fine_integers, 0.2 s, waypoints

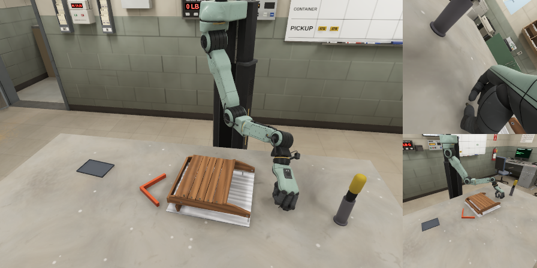R 432 609 7, 28 -12 -95, 60 80 8, 3, tips 22 40 129, 24 73 131, 8 52 89, -14 49 80. Base. Camera 1147 823 768, -64 -56 -53, -65 76 -1
43189,60889,653,9176,26860,-303,320,2237,4012,12863,2420,7267,13102,791,5217,8921,-1353,4873,7957,0,0,0

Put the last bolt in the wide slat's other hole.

43192,60910,-66,9103,26894,-270,313,2243,4006,12863,2419,7260,13094,789,5193,8894,-1351,4873,7968,2,0,2
